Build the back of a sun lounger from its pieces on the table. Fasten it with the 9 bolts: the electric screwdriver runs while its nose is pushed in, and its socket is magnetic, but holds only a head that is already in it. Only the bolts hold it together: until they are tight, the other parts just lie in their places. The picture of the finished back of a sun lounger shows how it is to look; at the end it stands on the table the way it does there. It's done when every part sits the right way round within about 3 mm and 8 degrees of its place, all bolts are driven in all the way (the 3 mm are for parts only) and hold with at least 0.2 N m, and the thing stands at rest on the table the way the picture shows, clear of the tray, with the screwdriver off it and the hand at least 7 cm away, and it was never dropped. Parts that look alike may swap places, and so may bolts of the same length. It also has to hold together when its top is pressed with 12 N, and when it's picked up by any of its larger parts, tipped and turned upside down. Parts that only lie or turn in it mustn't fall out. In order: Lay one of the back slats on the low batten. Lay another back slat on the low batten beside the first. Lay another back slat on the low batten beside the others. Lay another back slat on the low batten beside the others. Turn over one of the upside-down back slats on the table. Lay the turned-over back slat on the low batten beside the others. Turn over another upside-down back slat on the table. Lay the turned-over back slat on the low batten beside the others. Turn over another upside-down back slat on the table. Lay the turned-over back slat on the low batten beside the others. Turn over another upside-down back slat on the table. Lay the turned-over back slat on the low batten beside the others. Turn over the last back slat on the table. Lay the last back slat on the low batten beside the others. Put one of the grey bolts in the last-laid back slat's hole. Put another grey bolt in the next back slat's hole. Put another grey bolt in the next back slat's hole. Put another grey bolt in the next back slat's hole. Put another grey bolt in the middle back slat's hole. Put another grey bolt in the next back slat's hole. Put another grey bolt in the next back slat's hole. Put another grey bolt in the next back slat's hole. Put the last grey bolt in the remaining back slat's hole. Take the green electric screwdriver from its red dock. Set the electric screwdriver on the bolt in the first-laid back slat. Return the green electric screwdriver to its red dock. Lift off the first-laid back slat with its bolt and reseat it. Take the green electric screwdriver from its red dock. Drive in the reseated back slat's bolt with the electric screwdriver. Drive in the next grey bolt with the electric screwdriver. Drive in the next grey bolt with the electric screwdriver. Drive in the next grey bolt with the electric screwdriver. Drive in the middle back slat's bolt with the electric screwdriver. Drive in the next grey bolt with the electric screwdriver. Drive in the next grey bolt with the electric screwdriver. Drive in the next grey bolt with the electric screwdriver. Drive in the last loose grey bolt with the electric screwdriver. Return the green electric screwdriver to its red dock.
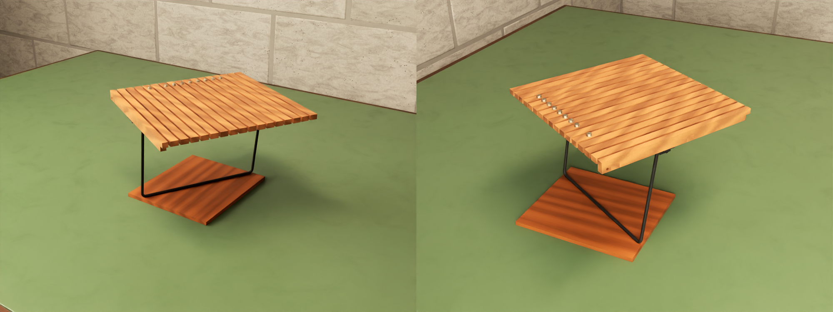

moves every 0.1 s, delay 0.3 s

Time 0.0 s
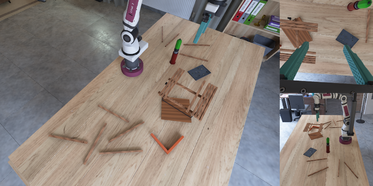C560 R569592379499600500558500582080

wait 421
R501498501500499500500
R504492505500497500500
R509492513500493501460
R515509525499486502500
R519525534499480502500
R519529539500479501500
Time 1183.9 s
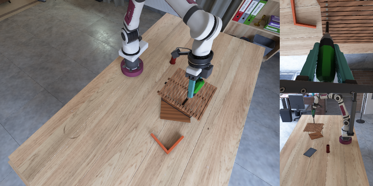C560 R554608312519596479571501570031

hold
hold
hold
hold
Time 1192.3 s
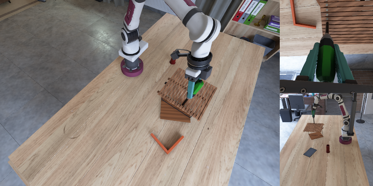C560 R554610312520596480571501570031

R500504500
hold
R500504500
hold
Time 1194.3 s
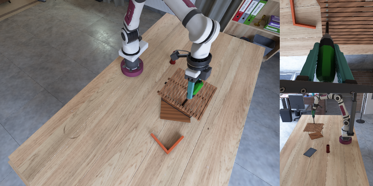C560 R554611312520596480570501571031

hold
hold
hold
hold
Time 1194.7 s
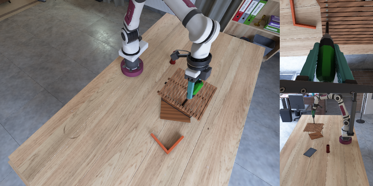C560 R554611312519596480571501570031

hold
hold
hold
hold
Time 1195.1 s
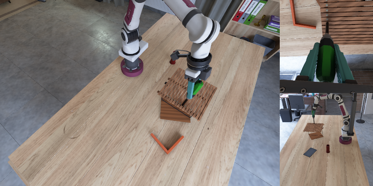C560 R554611312519596480571501570031

hold
hold
R500501500
R499499499501500499500
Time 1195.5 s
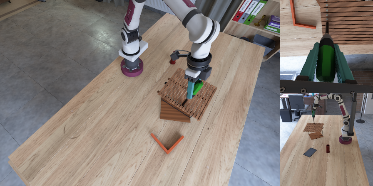C560 R554611312519596480571501570031

R496499497503500497500
R493500494506500495500
R490501492508500492500
R488502490510501491500
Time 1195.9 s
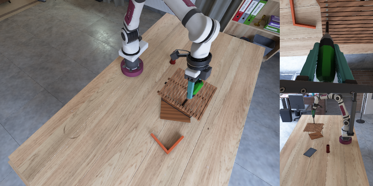C560 R554610312521596481571499570031

R488503489511501491500
R488504489511500490500
R489504490510500491500
R490504491509500492500
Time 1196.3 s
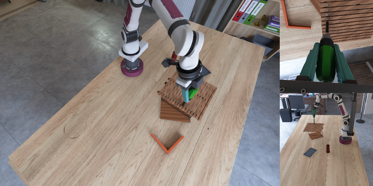C560 R550610308532594492570482569031

R493502493506500494500
R495498495504500497500
R499493499500500500500
R504490503497500503500
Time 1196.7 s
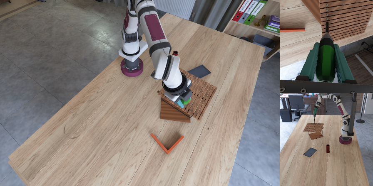C560 R545612303548587508565459564031

R509488505493500507500
R512487507490500509500
R515489508489500511500
R517491508489500511500
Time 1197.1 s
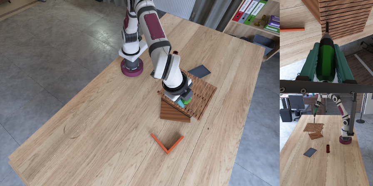C560 R545609303546589506566461565030

R516492508489500510500
R514494507490500509500
R511496506493500507500
R508498504495500505500
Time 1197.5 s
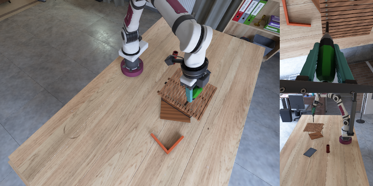C560 R552605307530595490570485569031

R505499503
R502499502499500501500
hold
hold
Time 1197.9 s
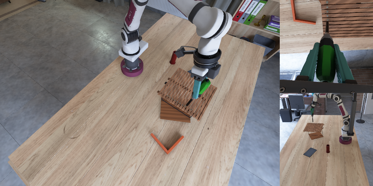C560 R557604309521596480571499570031

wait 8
R500499500499500501500
hold
R500499500500500500500
hold
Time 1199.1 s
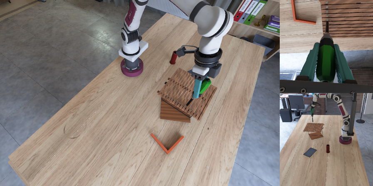C560 R557604309520596480571500570031

hold
hold
hold
hold
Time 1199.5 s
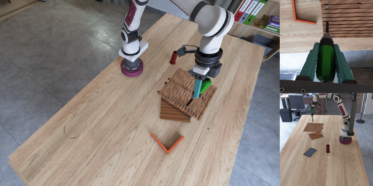C560 R557604309520596480571500570031

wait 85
R500500500
R499502501
R499504502
R499505502
R499504502
R499503502
R499502501
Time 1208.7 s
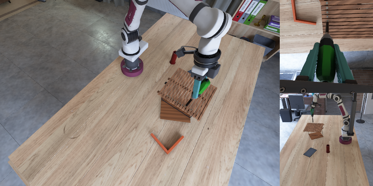C560 R557605310520596479571501570031

hold
R500500500
R500500500
hold
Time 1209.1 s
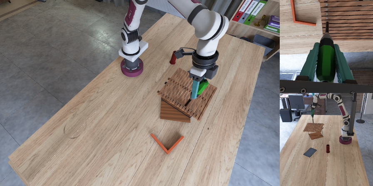C560 R556607310520596479571500570031

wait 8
R500501500
R500502500
hold
R499500500
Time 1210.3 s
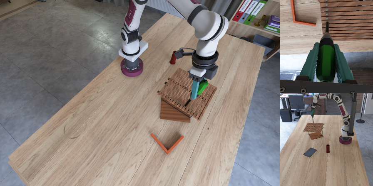C560 R556607310520596479571500570031

hold
R500500500
hold
hold
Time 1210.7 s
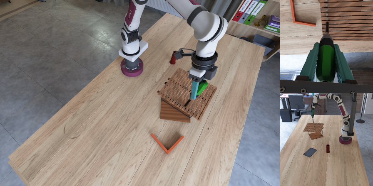C560 R556608310520596480571500570031

hold
hold
hold
hold
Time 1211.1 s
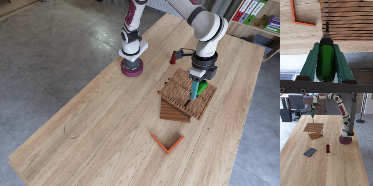C560 R556608310519596480571501570031

hold
hold
R500502500
hold
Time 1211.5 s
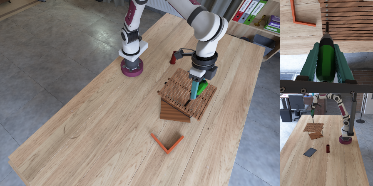C560 R556608310519596480571501570031

R500502500
hold
hold
hold
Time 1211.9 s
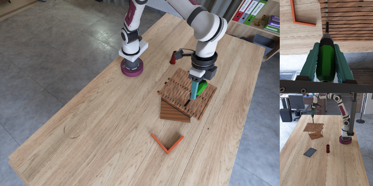C560 R556608310519596480571501570031

R502500499
hold
R501500500
hold
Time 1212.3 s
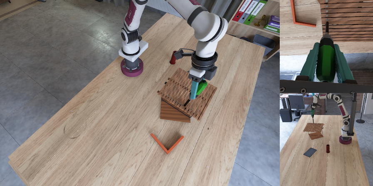C560 R556608310519596480571501570031

hold
hold
hold
hold
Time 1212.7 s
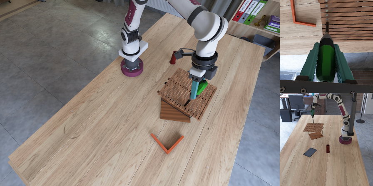C560 R556608311519596480571501570031

hold
hold
hold
hold
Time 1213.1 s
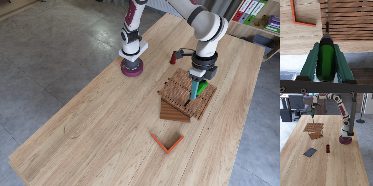C560 R556608311519596480571501570031

hold
hold
hold
hold
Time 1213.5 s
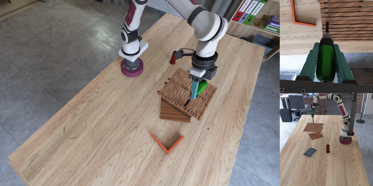C560 R556608311519596480571501570031

hold
hold
hold
hold
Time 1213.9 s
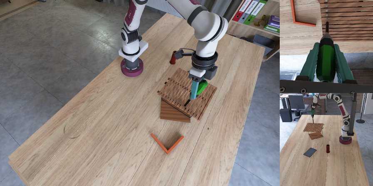C560 R556608311519596480571501570031

hold
hold
hold
hold
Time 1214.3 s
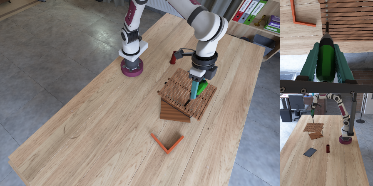C560 R556608311519596480571501570031

hold
hold
hold
hold
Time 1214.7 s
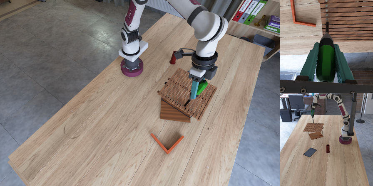C560 R556608311519596480571501570031

hold
hold
hold
hold
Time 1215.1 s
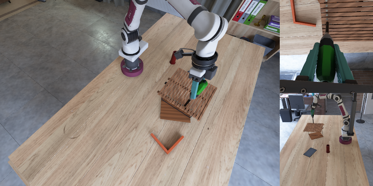C560 R556608311519596480571501570031

hold
hold
hold
hold
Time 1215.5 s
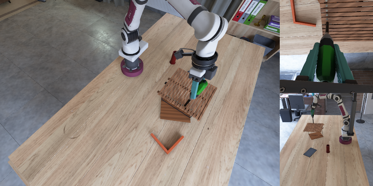C560 R556608311519596480571501570031

hold
hold
hold
hold
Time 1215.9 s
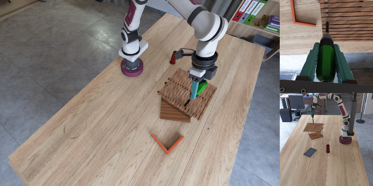C560 R556608311519596480571501570031

hold
hold
hold
hold
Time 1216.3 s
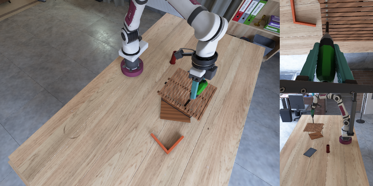C560 R556608311519596480571501570031

hold
hold
hold
hold
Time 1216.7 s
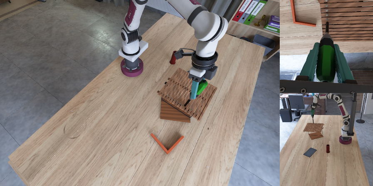C560 R556608311519596480571501570031

hold
hold
hold
hold
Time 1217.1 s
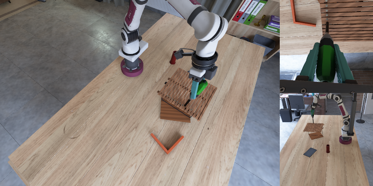C560 R556608311519596480571501570031

hold
hold
hold
hold
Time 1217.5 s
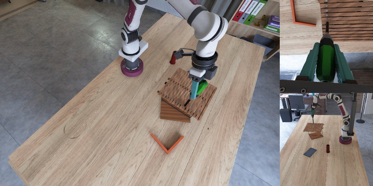C560 R556608311519596480571501570031

hold
hold
hold
hold
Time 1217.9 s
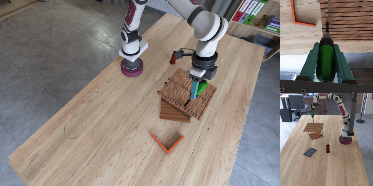C560 R556608311519596480571501570031

hold
hold
hold
hold
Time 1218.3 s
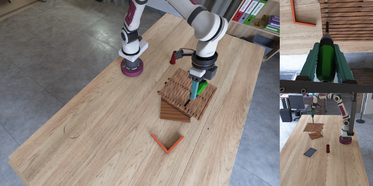C560 R556608311519596480571501570031

hold
hold
hold
hold
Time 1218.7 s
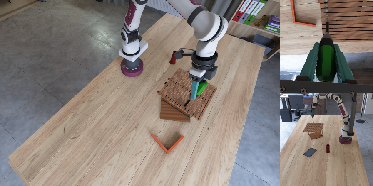C560 R556608311519596480571501570031

hold
hold
hold
hold
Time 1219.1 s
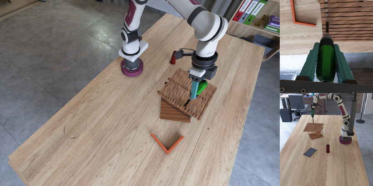C560 R556608311519596480571501570031

hold
hold
hold
hold
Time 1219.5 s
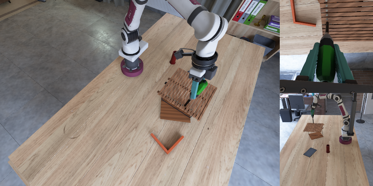C560 R556608311519596480571501570031

hold
hold
hold
hold
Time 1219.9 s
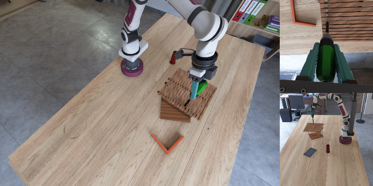C560 R556608311519596480571501570031

hold
hold
hold
hold
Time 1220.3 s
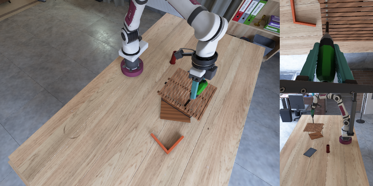C560 R556608311519596480571501570031

hold
hold
hold
hold
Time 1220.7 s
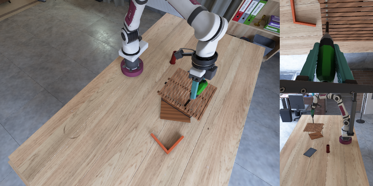C560 R556608311519596480571501570031

hold
hold
hold
hold
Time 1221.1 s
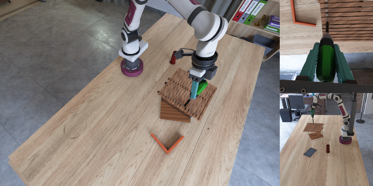C560 R556608311519596480571501570031

hold
hold
hold
hold
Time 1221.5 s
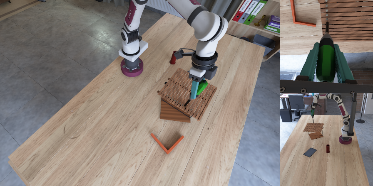C560 R556608311519596480571501570031

hold
hold
hold
hold
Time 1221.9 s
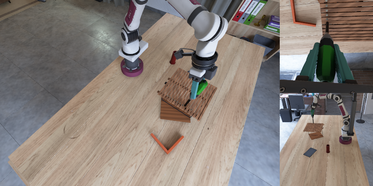C560 R556608311519596480571501570031

hold
hold
hold
hold
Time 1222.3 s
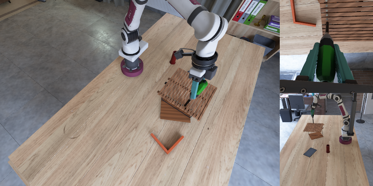C560 R556608311519596480571501570031

hold
hold
hold
hold
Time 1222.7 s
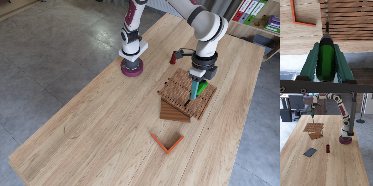C560 R556608311519596480571501570031

hold
hold
hold
hold
